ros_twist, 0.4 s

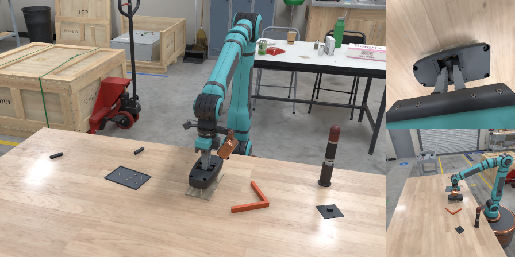R 547 -46 85, 1 -1 -100, -99 12 -1, 14. Camera 1648 192 787, -87 -23 -44, -26 97 1

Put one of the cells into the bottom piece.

twist: {linear: {x: 0.000, y: -0.001, z: -0.013}, angular: {x: 0.00, y: 0.00, z: 0.00}}
gripper: {position: 0.000}
